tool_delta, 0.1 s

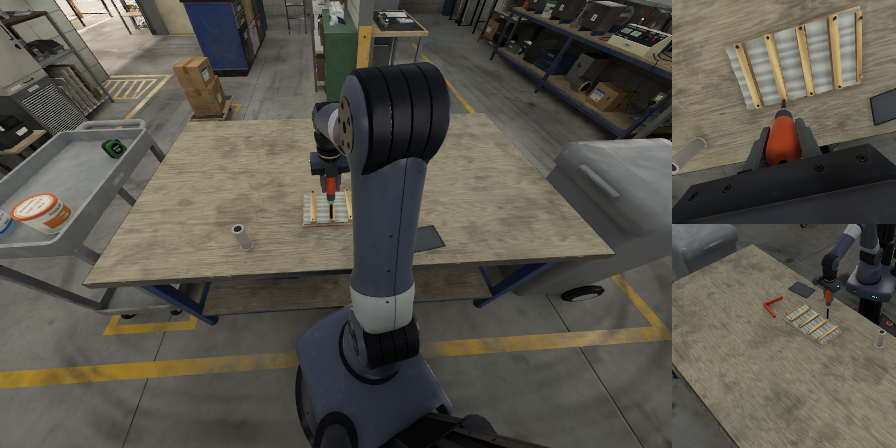R -17 496 523, 0 100 -1, 99 0 12, 34. Base. Camera 688, 0 80 61, 100 0 0

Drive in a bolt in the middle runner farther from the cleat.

R500501504500501500490 B500500500
